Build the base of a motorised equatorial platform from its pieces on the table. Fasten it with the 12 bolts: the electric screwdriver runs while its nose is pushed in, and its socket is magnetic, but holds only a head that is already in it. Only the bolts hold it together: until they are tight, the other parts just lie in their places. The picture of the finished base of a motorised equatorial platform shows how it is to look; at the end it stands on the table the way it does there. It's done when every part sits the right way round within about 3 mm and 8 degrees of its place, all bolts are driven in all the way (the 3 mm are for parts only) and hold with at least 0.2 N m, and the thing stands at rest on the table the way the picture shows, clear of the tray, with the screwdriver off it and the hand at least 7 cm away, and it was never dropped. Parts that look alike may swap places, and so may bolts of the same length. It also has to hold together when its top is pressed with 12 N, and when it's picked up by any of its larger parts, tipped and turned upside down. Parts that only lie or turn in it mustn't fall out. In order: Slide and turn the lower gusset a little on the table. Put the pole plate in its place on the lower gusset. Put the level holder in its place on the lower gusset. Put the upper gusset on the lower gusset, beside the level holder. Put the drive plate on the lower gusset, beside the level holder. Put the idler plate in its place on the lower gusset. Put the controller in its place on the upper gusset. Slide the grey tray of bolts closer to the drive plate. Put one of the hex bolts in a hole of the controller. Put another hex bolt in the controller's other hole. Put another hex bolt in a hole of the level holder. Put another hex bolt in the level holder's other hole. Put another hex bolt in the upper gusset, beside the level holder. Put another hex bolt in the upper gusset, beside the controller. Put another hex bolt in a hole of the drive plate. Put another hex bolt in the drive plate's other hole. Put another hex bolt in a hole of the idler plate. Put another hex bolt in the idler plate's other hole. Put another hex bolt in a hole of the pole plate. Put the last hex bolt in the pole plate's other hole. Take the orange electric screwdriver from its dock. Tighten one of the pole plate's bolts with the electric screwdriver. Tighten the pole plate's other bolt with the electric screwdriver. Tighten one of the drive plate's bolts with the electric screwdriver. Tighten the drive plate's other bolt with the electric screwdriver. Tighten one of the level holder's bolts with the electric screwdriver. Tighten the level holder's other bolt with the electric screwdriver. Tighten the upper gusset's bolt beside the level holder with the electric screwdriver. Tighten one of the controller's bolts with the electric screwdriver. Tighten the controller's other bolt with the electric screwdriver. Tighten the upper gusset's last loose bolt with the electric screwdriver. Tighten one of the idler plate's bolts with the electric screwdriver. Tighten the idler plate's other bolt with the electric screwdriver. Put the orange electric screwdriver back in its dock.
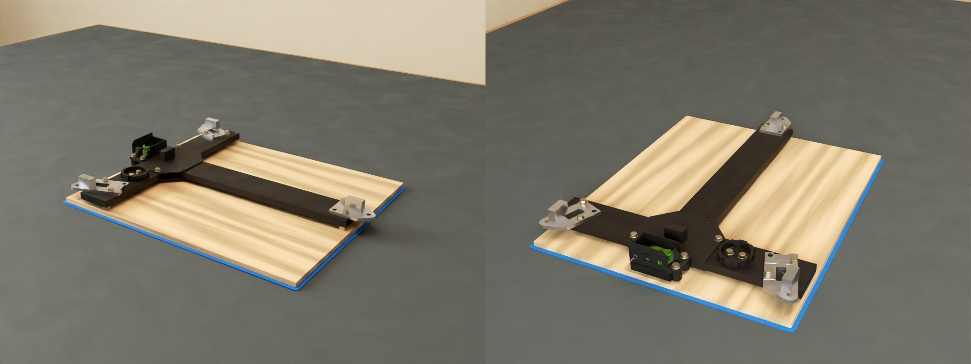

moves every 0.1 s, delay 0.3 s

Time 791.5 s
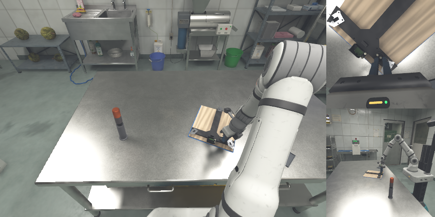C543 R584677376491599513591502542011e567540322 E500543

hold
hold
hold
hold
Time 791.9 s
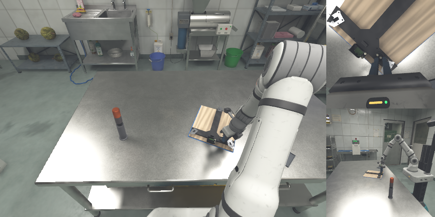C543 R584677376491599513591502542011e567540322 E500543

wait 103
R500497500
R500494500
R502489499499500500500
R505483498498501500500
R512483497495502501506
R521487495491504501500
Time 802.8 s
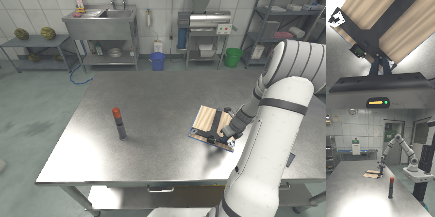C543 R584675376491599513591502542011e567539322 E500543

R529491493487506501500
R533494491485507501500
R535496490484508500500
R535496490484508499500
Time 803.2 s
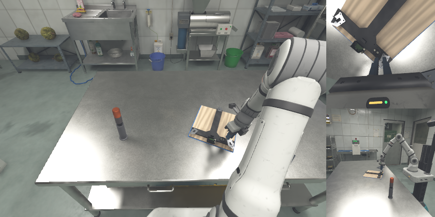C543 R589669375490599506592507539015e568538319 E500543

R535497490484507499500
R535499490484507499500
R535501490483507499500
R535501491483507498500
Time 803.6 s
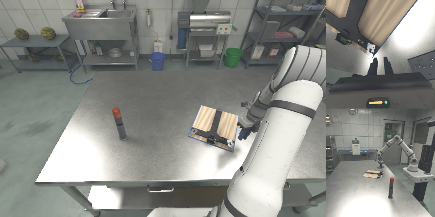C543 R604666370489598484596515526017e575543322 E500543

R536502491484507497500
R536503490484506497500
R536504489484506497500
R535505490484506496500
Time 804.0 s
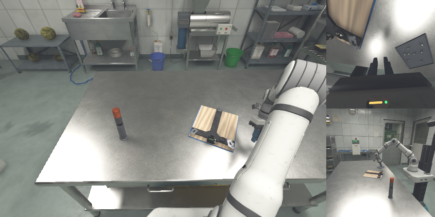C543 R619666366488591461598518511017e584554328 E500543

R535506490484506496500
R535507491483505496500
R535508491484505495500
R534508491484504495500
